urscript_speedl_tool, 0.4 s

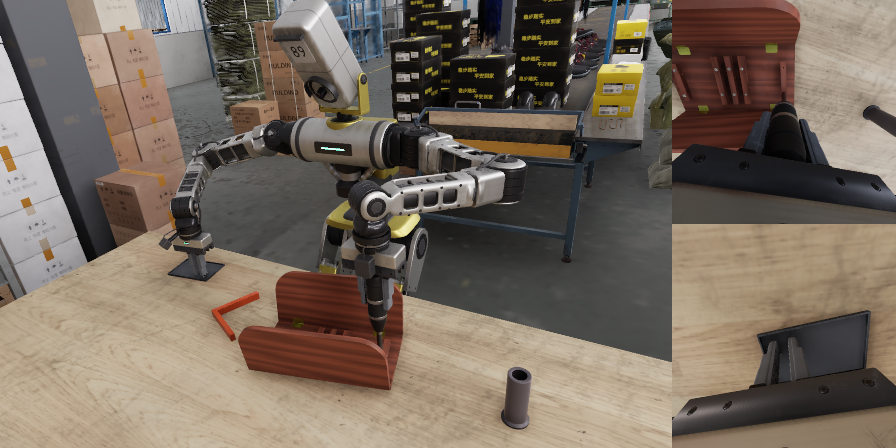R -479 679 1175, 0 100 0, -92 0 39, 14. L 29 519 728, 0 100 0, 86 0 -51, 37. Base. Camera 1462, -4 43 90, 100 10 0

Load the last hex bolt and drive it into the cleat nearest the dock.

speedl(in_tool([0.000, -0.024, 0.023, 0.00, 0.00, 0.00]), a=5) # right
rq_move(222) # right
speedl(in_tool([0.000, 0.000, 0.000, 0.00, 0.00, 0.00]), a=5) # left
rq_move(255) # left
set_base([0.000, 0.000, 0.000])
